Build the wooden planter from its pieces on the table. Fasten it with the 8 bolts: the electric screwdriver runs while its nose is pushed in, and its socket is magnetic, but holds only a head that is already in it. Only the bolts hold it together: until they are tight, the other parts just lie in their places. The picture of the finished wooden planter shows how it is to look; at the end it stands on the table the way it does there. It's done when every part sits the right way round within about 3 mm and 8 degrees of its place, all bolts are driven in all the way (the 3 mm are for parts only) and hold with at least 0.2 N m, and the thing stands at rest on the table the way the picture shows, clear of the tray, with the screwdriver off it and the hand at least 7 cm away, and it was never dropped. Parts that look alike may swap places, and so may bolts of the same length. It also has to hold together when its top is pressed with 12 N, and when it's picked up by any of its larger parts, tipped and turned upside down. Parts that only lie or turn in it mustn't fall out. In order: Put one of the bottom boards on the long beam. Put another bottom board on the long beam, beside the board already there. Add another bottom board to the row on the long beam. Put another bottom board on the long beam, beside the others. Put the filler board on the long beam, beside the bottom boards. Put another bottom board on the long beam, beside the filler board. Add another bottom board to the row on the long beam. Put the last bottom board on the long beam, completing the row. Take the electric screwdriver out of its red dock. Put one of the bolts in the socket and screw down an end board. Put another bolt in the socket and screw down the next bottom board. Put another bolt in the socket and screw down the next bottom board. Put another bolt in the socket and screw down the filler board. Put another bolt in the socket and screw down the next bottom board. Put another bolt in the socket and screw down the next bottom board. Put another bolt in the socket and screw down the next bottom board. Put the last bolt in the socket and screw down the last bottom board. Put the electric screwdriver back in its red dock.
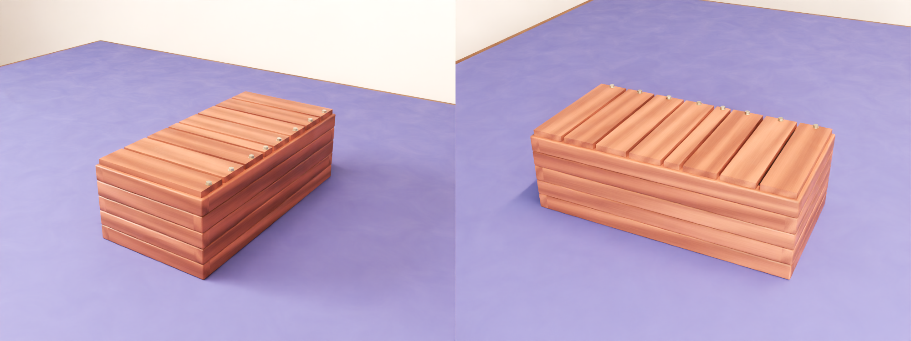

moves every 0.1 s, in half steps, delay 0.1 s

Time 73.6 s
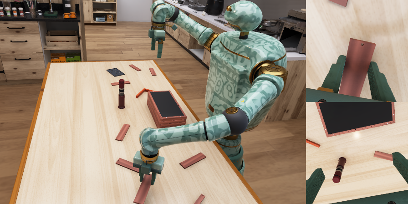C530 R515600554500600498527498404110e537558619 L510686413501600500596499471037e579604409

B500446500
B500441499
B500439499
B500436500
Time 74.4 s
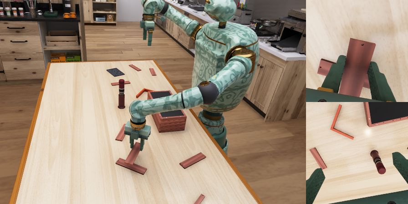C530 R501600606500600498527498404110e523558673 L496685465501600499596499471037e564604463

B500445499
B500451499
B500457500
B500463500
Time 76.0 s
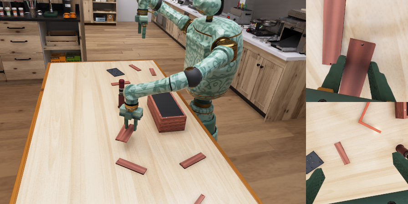C530 R493600636500600498527498404110e515558703 L488685496501600500596499471037e556604493

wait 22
R501504502500502500500 L504494503500498500500
R499526503500508500500 L516480512500488500500
R496552505500520500493 L530466522500472500500
R490572508500546500500 L540454528500446500500
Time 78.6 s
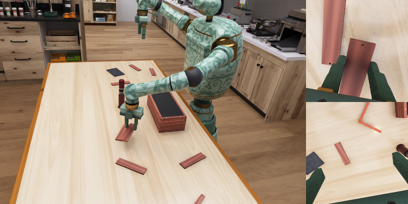C530 R492602636500600498525498403110e514560703 L489684497501600500597499474037e557603492

R489584508500570500495 L542448532500424500500
R484590509500584500500 L547448536500412500500
R481588511498588501495 L548450538500410500500
R474586512499590503500 L552452540502410499500
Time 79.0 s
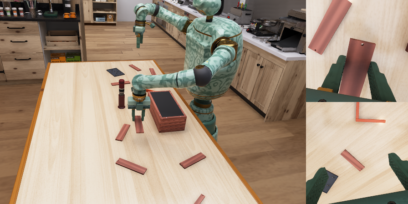C530 R490619637500600498480498402098e512570705 L497674503501600500597499523037e566598484

R471582514501590502495 L554456541502410499500
R466580514500590500500 L556462540502410499500
R464580513498590501494 L558468544502410499500
R460576515499588503500 L559474545501410497500
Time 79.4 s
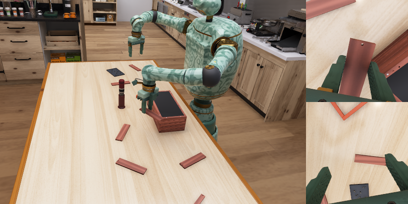C530 R483640640499600499419498442082e510584707 L510664511500600501556499583037e575596479

R457574517501590502495 L560478547499410498500
R452572517500590500500 L563486548499414498500
R448570517499590503495 L559492545502422499500
R445568516499588503500 L551496538502446499500
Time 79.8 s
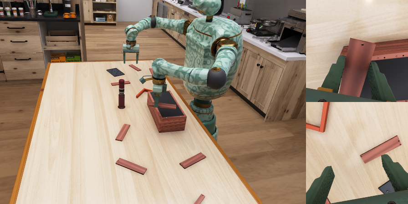C530 R474654643499600500400499496077e509591705 L522660520499600500503500600037e579597477

R443568517501590502500 L540498531502470499500
R442566518501590502500 L522500515
R440562519499588503500 L507500505
R438562520499582503500 L503500501499500498500
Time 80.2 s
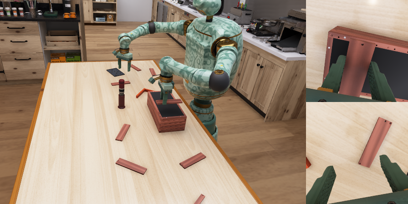C530 R461671647499600502423498564072e508603699 L530660526499600501477498597037e582599476

R440560519499570503500
R453548514501544502500
R467532511501520502500
R482514505499506503500
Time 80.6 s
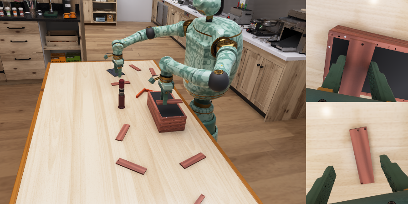C530 R450682650500600502456498590072e506609693 L530660526500600501477499597037e582599476

R494504501499502503500
hold
hold
hold
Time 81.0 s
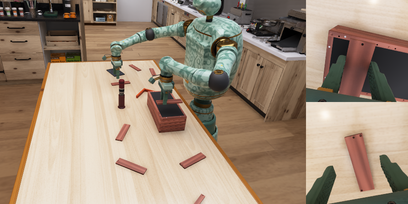C530 R448684651499600502459498591072e506610691 L530660526500600501477499597037e582599476

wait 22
R503500501500500500492
R509512504 L505508493
R518526508500500500477 L510518485
R527540512 L515528478
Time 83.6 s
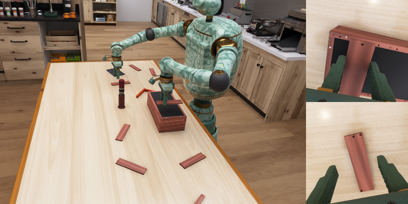C530 R450686652499600502459498591049e507611693 L531662524500600501477499597037e583600476

R534550516500498500500 L520534473
R529548516 L520536471
R520540512 L517534473
R512532505 L515528478
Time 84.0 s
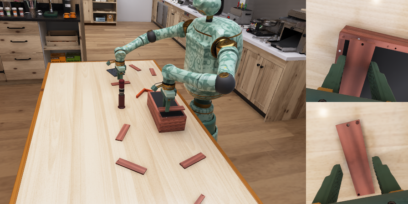C530 R455696655499600502458497591049e510616696 L535669519500600501477499597037e590601474

R505524502 L511520483
R503514501 L507510492
hold
hold
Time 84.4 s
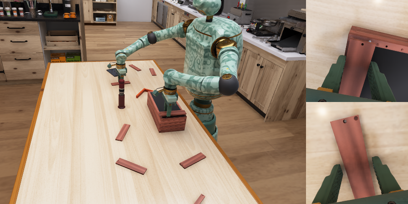C530 R456700655499600502458497591049e511618695 L536672516500600501477499597037e592602474

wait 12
R502498499500500500497
L500504500
R500500500500500500497 L500510500
L502512499
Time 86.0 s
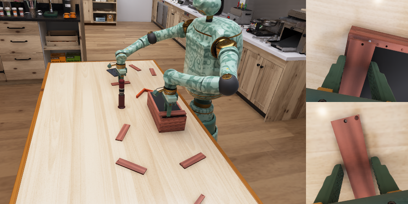C530 R456700655499600502458497591046e511618695 L536673516500600501477499597037e592602474

R500498500500500500497 L502510499
L500506500
R501498502500500500497 L500502500
hold
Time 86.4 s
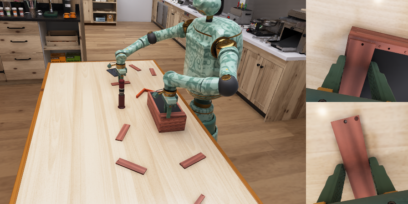C530 R456700655499600502458497591040e511618695 L536675516500600501477499597037e592603474

R502500499500500500497
hold
hold
R500500500
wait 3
L500500500500500500506
hold
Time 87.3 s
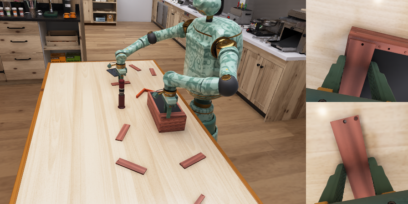C530 R456700655499600502458498591037e511618695 L536675516500600501477499597037e592603474

hold
hold
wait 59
R502488499 L501486502
R504468498 L498466505500500500505
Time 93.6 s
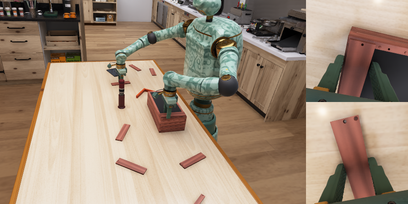C530 R456700655499600502458498591037e510618695 L536675516500600501477499597043e592603474

R513452486496498500500 L488454525509504504500
R528446469490494499500 L476454552522514506500
R545450448472484495500 L464464576537526514500
R557456430451472490500 L456478590554538523504
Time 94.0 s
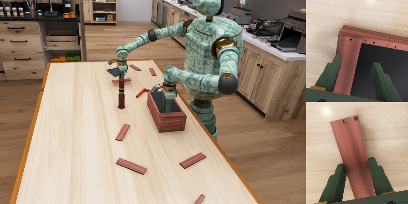C530 R460690650500600497455503589037e512613701 L532666524497599512483488598048e590602474

R568460420435464490500 L454484596563542532500
R569460417430462493500 L454480596564542538503
R567458418426464497500 L456478595565538544500
R569454417423466501500 L455476593565536549504
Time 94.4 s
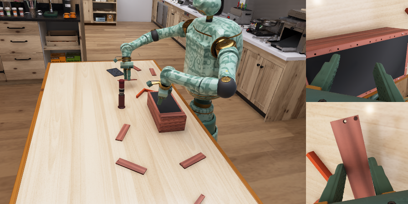C530 R472682635509591460438537570037e517616708 L524663542487586549514452587055e591607475

R567452418421472506500 L454474591562530555500
R565452419422476511500 L456474590561526558500
R565452419421478514500 L458474589560520561500
R564452422420482516500 L456474586560514563500
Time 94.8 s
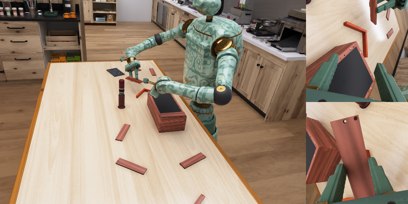C530 R486672618519559422425560526037e525626711 L514657562479548585554433552059e589620480

R563452427423488517500 L456476583551508556500
R561454432431494515500 L461480583540502544500
R552462444447498511500 L468486575524500528500
R538474461472500506500 L479494557511498512500
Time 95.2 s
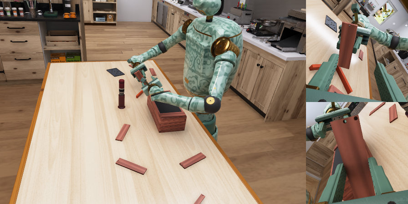C530 R499662602524514404417554487037e534640706 L505652580475505597581447524059e585641496

R523484476488500502500 L490498535
L497500515
hold
hold
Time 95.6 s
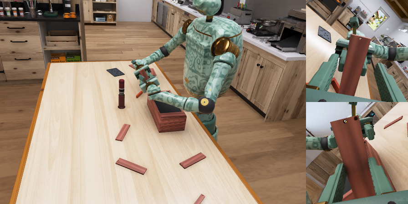C530 R505658597524502403415549480037e538645703 L502651588475499597584450522059e582645502

hold
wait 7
L501500502500500500497
L497500515
L492502536497500499497
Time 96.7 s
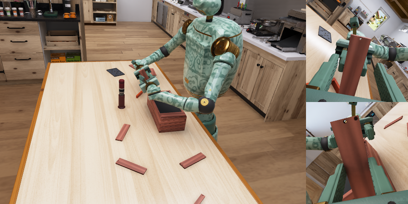C530 R505658597524502403415549480037e538645703 L501651588474499597584450522056e581645503

L490502544
L491500537500500500497
L494500522
L498500508
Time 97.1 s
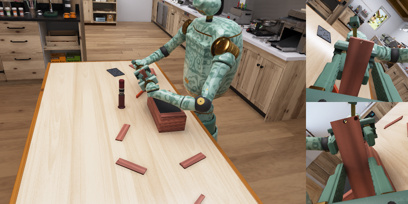C530 R505658597524502403415549480037e538645703 L500651596475500597584450522050e578646506

hold
hold
hold
L501498502500500500497
hold
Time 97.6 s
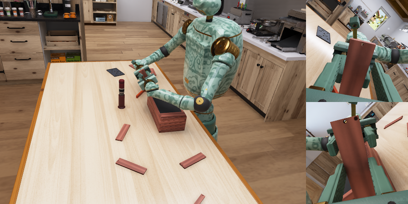C530 R505658597524502403415549480037e538645703 L499652597474500597584450522050e577646507

L501500502500500500497
L502500499
L502500499500500500497
hold
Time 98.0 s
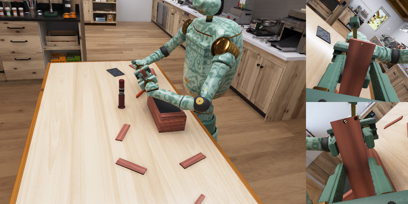C530 R505658597524502403415549480037e538645703 L499652597474500597584450522041e577646507

L500498500500500500497
hold
L500498500498500501497
hold
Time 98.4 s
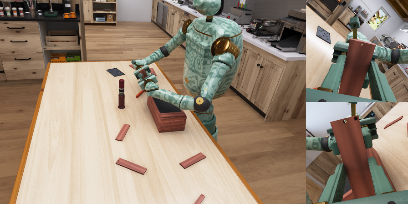C530 R505658597524502403415549480037e538645703 L499651597474500597584450522037e577646507

L503500501500500500500
hold
hold
hold
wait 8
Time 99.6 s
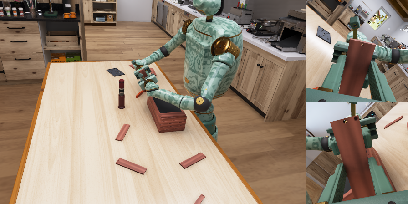C530 R505658597524502403415549480037e538645703 L499652597474500597584450522037e577646507

hold
hold
hold
R500498500500500500515
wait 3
R499500507 L503494496
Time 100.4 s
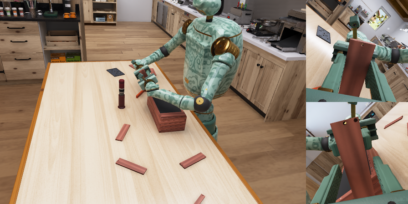C530 R505658597524502403415549480052e538645703 L499652597474500597584450522037e577646507

R495500528 L512482484
R489502551502500499500 L525462479495506496500
R485504572505500497500 L540438485486518487500
R481508586513502491504 L551424493474528478500
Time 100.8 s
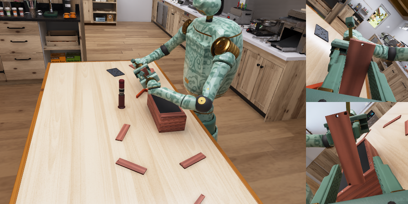C530 R503658604524503403415550480052e539643706 L503646594478503597583448521037e578644503

R479516596526502477500 L560420493464530467500
R478520601539504467500 L565432478453528460500
R477522604548508462500 L571456455445520457500
R476522606552512458500 L572480431439512458500
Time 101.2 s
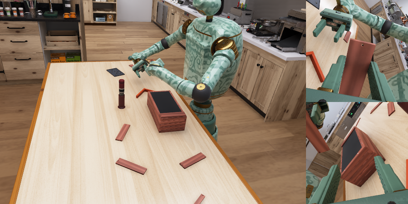C530 R498662625523519405426567496056e539633718 L516632590501533594573435522037e570622490

R477522608552516458500 L563504411435502460500
R477522608551520461500 L550524400434492463500e515410469
R475524609552524462500 L536538394432482467500
R476524611552528462505 L527546392429472470500
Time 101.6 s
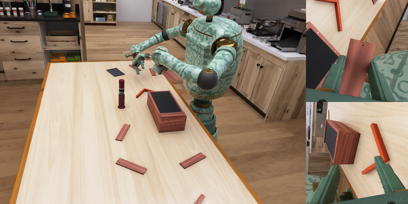C530 R493667648521547414451581532056e540618728 L528634571514570570552434554037e571601482

R477522608552530465500 L519552394429464475500
R475522609551534468500 L514558397430456481500
R475522609550536470500 L510564401432450489500
R476522611549540473500 L508568409435444497500
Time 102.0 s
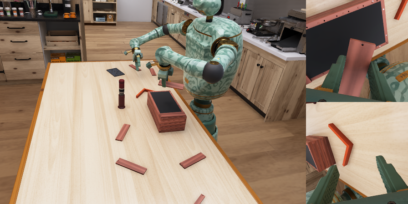C530 R488672672518571431484571569061e541608733 L532646549513593534522464591037e574591479

R473520613549544478500 L506574415438440504500
R474520612549546480500 L504574423447444508500
R476518611548546483500 L504572436463460507500
R476518615547550486500 L504568452478476505500
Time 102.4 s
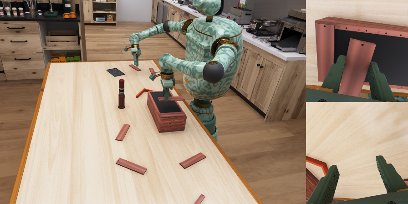C530 R482677696513588454521543588061e542603735 L533661532504600498483503598037e575591478

R474518615545552491500 L502556474490490503500
R474518615545552494500 L500540488
R474518615543554499500 L500518496
R476518611539550501500
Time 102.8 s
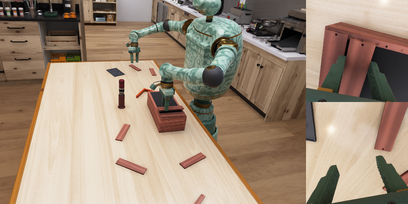C530 R477681721507598481556512582061e542601735 L534671527503600492476509597037e575595479

R477514608534542504500
R480512593523530505500
R483512573514518504500
R488508545
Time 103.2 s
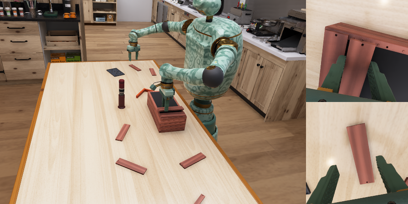C530 R473683743502600500577498563061e541603734 L534671526503600492476509597037e575596479

R494504519
hold
hold
hold
